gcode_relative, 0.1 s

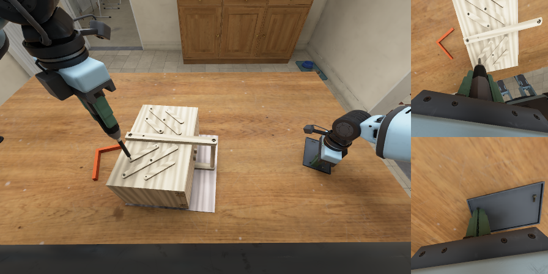R 496 -413 15, -1 0 -100, 90 -43 0, 2. L 426 206 330, -2 0 -100, -53 -85 1, 29. Base. Camera 174 0 579, 62 0 -78, -1 -100 0

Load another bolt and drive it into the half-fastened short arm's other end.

T1 G91 G1 X-0.6 Y-0.2 Z3.4 A0.0 B0.0 C0.0 S0.1
T2 G91 G1 X0.0 Y0.0 Z0.0 A0.0 B0.0 C0.0 S0.2
